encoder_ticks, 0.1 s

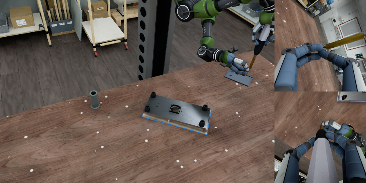R joints -13 31 97 17 -90 158, 645 -59 1135, 1 0 -100, -76 -65 -1, 19, tips 0 -17 145, 12 21 146, -12 18 146. L joints -44 22 42 -137 -63 -75, 645 -66 974, 93 30 -20, 33 -45 83, 0, tips 0 4 129, 12 -4 131, -12 -5 131. Torso joints 743. Base. Camera 1071 -1044 1683, -59 44 -68, 59 81 2
1900,2395,3151,2243,1023,3847,19,0,-17,145,12,21,146,-12,18,146,1548,2293,2522,485,1337,1198,0,0,4,129,12,-4,131,-12,-5,131,743,0,0,2048

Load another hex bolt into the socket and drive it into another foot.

1894,2394,3157,2207,1031,3892,4,0,11,130,12,-5,135,-12,-5,136,1548,2293,2523,485,1337,1198,0,0,3,128,12,-2,130,-12,-3,129,743,0,0,2048
